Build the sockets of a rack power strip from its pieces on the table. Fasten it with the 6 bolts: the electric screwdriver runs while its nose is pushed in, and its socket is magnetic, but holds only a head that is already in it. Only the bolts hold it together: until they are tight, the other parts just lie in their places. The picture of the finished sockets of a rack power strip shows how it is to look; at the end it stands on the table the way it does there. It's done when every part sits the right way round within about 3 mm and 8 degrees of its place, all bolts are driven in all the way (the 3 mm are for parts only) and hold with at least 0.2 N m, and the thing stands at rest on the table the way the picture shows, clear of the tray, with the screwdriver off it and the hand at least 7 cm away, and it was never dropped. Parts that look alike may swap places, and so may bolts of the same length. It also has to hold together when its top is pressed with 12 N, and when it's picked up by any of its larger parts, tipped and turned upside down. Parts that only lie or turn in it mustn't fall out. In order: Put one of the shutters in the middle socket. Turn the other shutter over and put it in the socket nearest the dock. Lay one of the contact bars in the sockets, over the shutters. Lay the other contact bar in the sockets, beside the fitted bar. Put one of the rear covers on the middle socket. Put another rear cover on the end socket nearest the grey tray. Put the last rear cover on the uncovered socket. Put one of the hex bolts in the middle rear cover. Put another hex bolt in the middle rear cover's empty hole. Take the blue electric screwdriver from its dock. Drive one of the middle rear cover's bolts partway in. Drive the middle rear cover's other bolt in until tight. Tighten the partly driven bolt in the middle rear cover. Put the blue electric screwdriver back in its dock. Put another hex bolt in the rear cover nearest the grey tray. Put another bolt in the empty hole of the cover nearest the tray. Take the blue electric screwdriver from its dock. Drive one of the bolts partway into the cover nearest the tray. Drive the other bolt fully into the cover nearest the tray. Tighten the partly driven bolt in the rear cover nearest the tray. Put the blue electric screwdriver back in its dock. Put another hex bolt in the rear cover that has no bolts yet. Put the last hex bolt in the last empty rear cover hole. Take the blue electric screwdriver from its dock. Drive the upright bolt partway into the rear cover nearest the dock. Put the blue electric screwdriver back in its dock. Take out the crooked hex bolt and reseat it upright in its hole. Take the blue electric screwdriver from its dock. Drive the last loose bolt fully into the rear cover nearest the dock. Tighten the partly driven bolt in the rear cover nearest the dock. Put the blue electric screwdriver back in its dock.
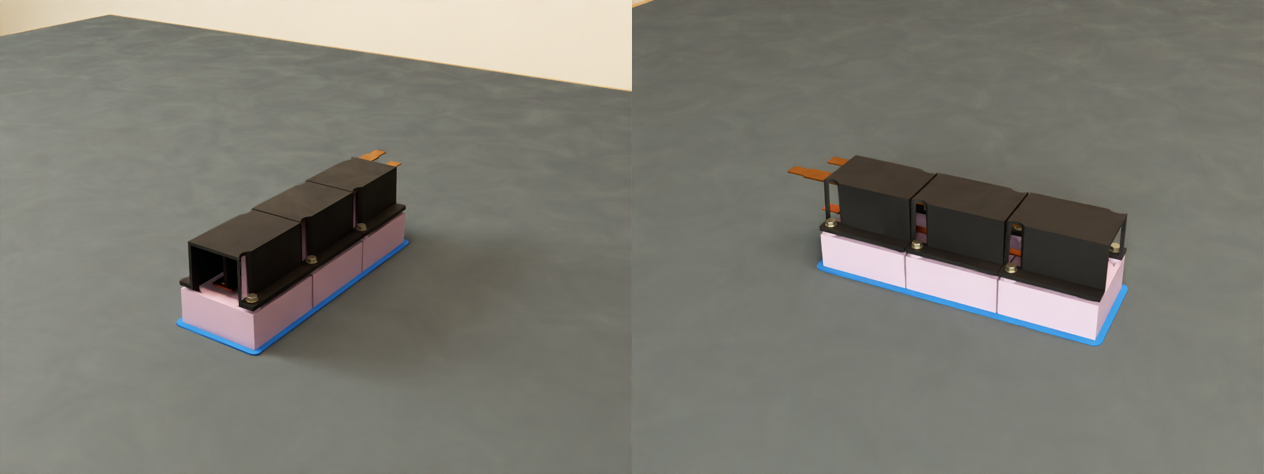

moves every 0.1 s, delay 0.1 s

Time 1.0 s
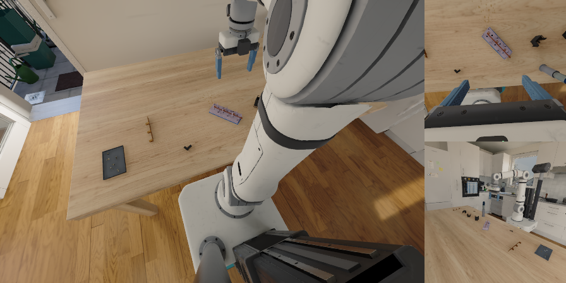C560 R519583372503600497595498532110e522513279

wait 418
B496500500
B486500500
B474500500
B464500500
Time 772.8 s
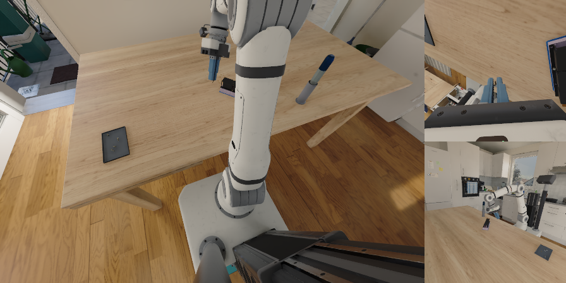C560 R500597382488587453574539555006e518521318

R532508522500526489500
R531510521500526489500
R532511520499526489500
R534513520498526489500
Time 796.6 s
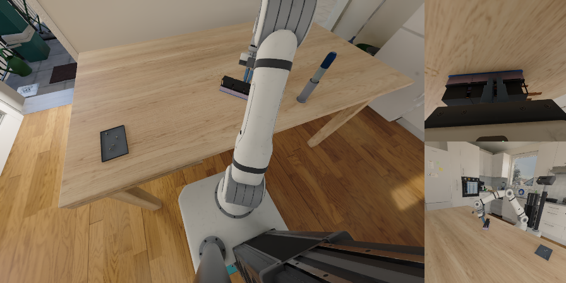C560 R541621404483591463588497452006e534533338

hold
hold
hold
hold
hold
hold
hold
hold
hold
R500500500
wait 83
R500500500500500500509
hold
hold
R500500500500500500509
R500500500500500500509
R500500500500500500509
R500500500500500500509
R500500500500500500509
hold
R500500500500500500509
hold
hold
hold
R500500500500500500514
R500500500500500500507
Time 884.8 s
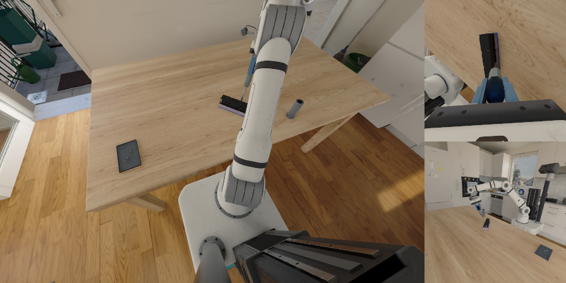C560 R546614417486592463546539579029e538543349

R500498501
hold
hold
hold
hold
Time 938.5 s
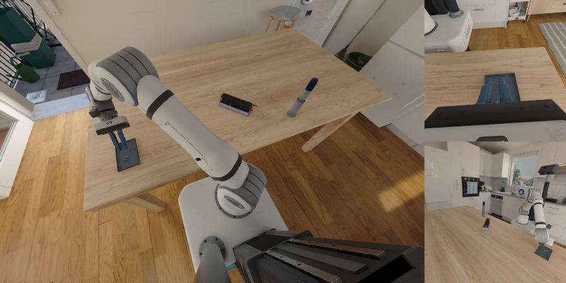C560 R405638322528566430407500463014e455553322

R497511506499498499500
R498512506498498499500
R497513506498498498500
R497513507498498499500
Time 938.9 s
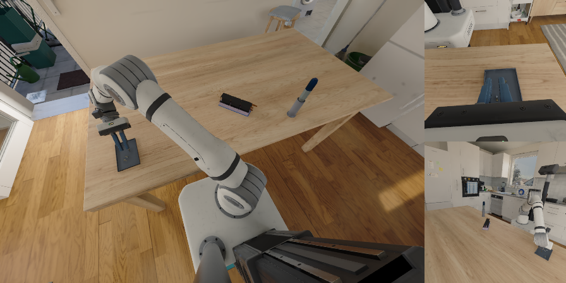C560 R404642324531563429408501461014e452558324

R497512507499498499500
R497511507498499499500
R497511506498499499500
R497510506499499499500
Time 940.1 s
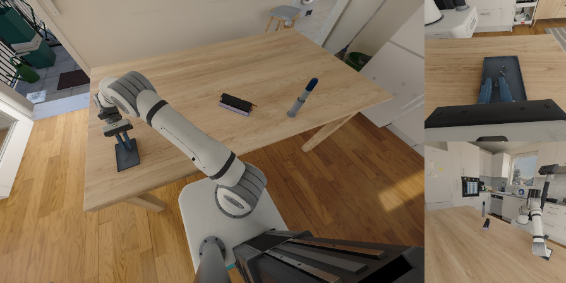C560 R402651329535559428410502457014e446571329

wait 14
R500502500
R500504500
hold
hold
hold
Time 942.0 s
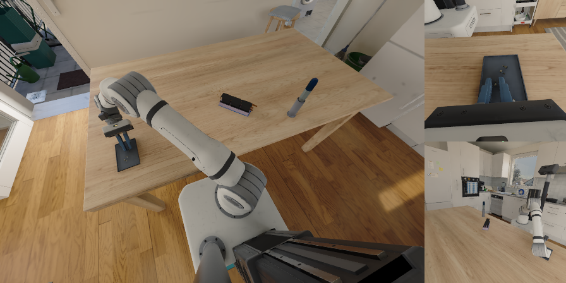C560 R402652329535559428410502457014e446571329

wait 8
R500500500500500500495
hold
R500500500500500500495
hold
hold
R500499500500500500497
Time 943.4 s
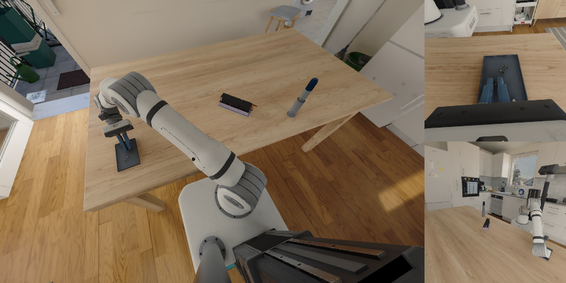C560 R402652329535559428410502457008e446572329

hold
hold
hold
hold
R500500500500500500497
hold
R500500500500500500504
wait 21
R500497500
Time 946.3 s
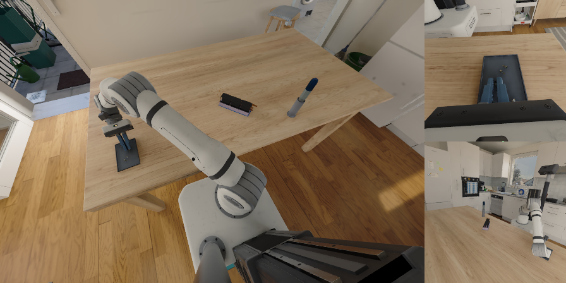C560 R402652330535559428410502457006e446572329

R500495500
R502492500501500500500
R505490502502501500500
R512489507505503500500
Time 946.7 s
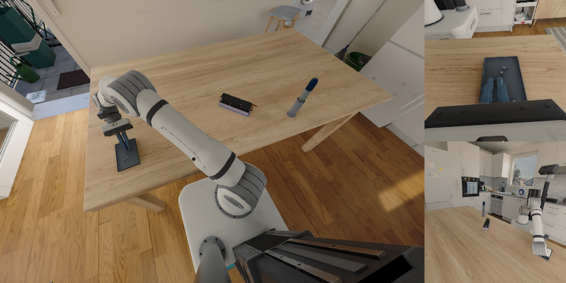C560 R402649330535560428410502457006e447570328

R521491513508505500500
R530494519512506500500
R536496523515508500500
R540497526516509500500
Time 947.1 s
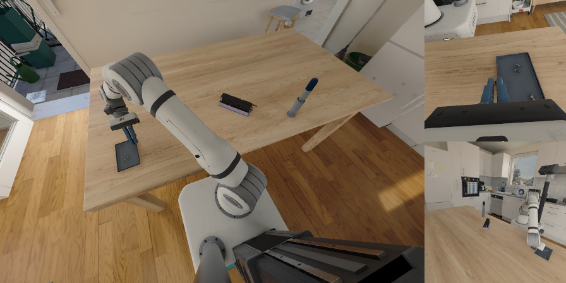C560 R412646336530569434407507465006e454559329

R541497527516509500500
R541498527517508500500
R542499527517509499500
R542498528517509499500
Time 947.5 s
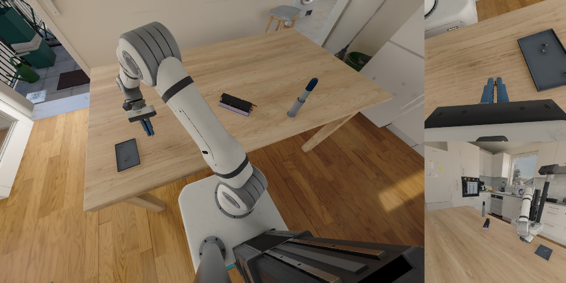C560 R430645346522583449403513481006e468545328

R541497528517509500500
R541495528517509500500
R542495529517509499500
R542496529516509499500
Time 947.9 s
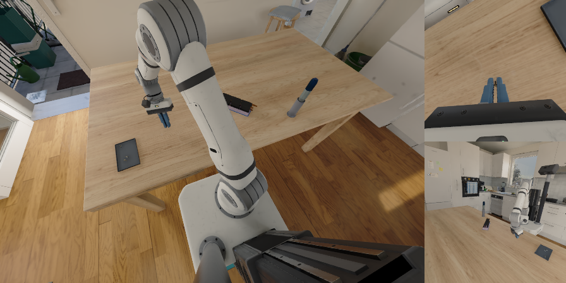C560 R447644358516593468401516498006e482534325

R542497528516509499500
R543497528517509500500
R544496529517509500500
R543496529517509499500
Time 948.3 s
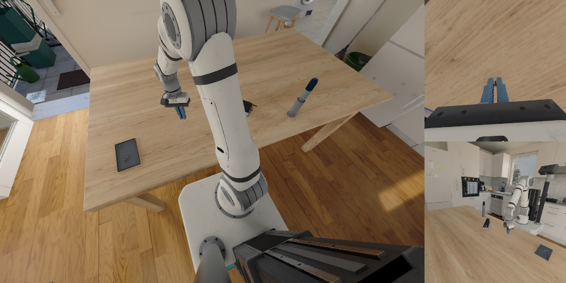C560 R465643370513599489402514516006e494527321

R542497529517509499500
R542496529517509499500
R544494529517509499500
R544494529517509499500
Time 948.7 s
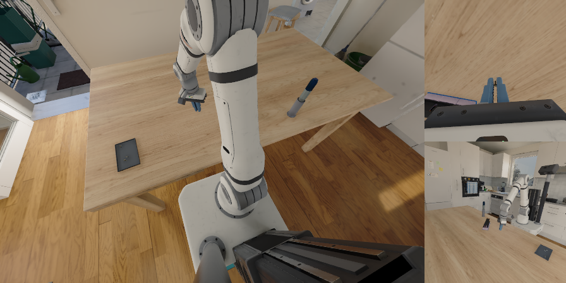C560 R483642382513598511406509532006e504522317

R543495528516509500500
R540497527515509500500
R536499525514508499500
R528502519511506499500
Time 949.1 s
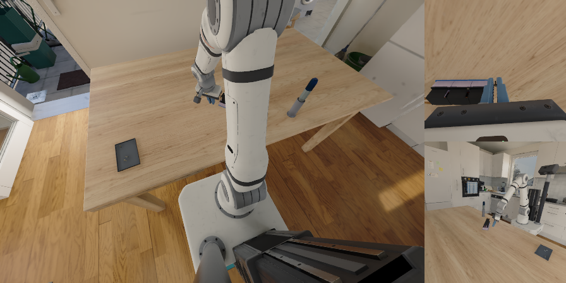C560 R501641393516594531411500545006e511520315

R518505514507504499500
R509508508504502500500
R504509505
R502507503
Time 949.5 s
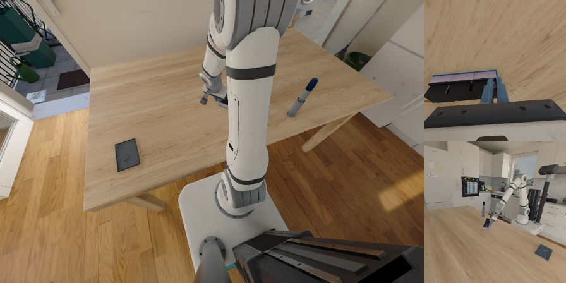C560 R508643398518591539413496549006e513521317

R501505502
hold
hold
R500500500
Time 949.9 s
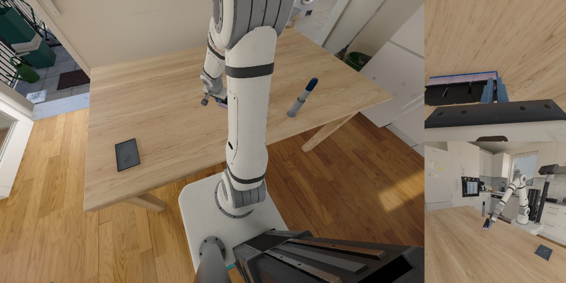C560 R508645399518590539413496549006e513522319

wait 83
R501500502
R504501504
R507503506500499500500
R505502505
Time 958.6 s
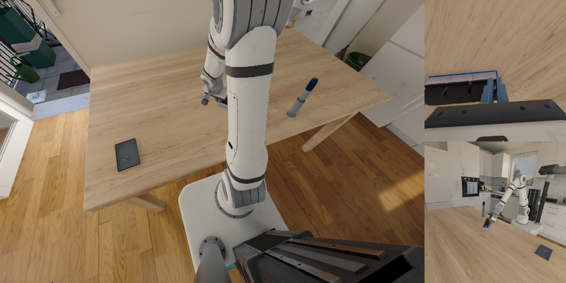C560 R509645399518590539413496549006e513522320

R502501502
hold
hold
hold
hold
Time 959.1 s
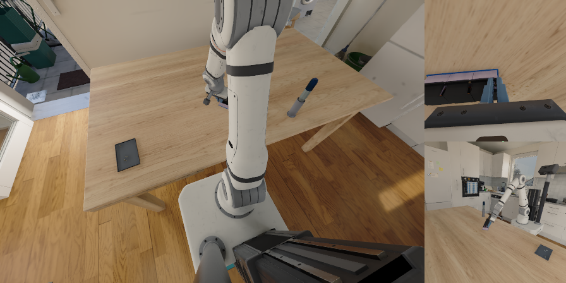C560 R510646401517590539412496548006e513523321

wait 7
R500501500
R500503500e500504500
R500505500
hold
hold
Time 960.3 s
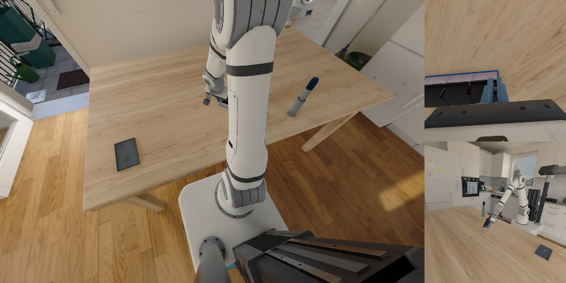C560 R510646401517590539412496548006e513523321

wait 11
R500501500
R500502500e501504498
R500503500
hold
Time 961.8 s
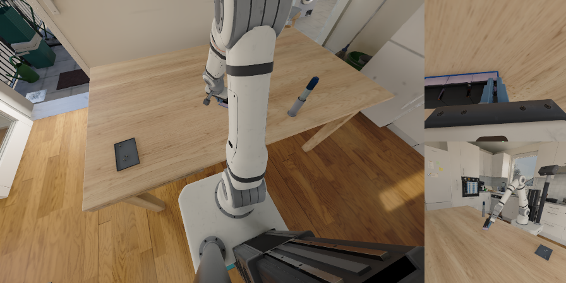C560 R510646401517590539412496548006e513522321

hold
hold
hold
hold
hold
hold
hold
R500501500
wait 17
R500501500500500500500
R501501500502500499500
R501501500504500497500
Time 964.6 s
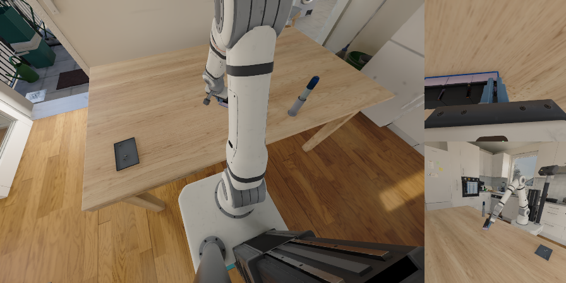C560 R510646401517590539412496548006e513523321

R501501500504500497500
R500501500504500498500
hold
hold
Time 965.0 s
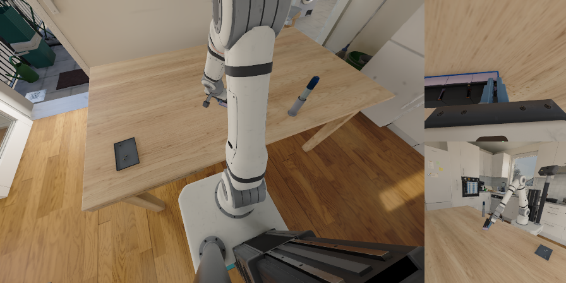C560 R510646401520587545412496547006e513522321

hold
hold
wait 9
R501500501498500500500
R501501500497500500500
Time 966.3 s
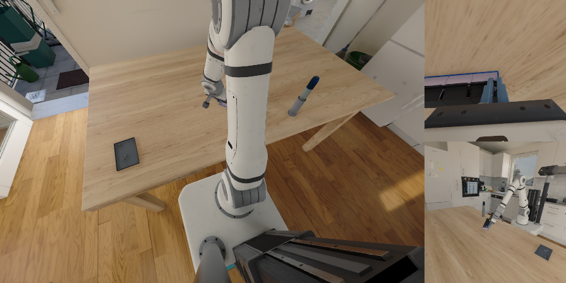C560 R510646401521587545412496547006e512522321

R500501500497500501500
hold
R500501500498500500500
R500501500499500500500
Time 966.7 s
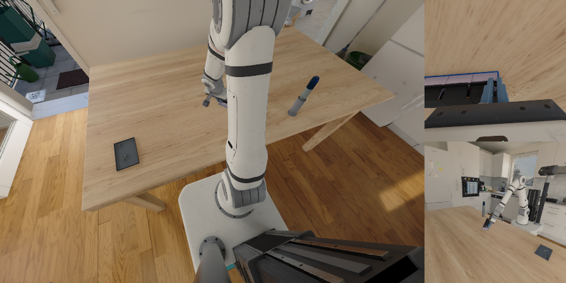C560 R510646401520589542412497548006e513523321

hold
hold
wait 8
R500500500
hold
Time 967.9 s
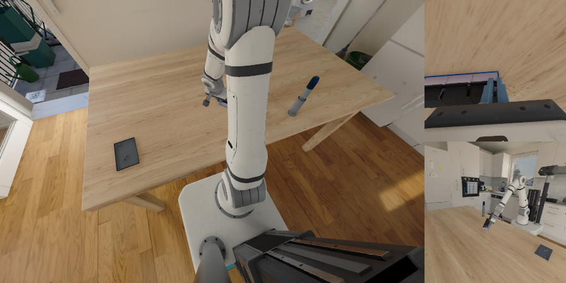C560 R510646401520589542412497548006e513523321

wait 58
R500500500500500500509
hold
hold
R500500500500500500509
R500500500500500500509
R500500500500500500509
R500500500500500500509
R500500500500500500509
hold
R500500500500500500509
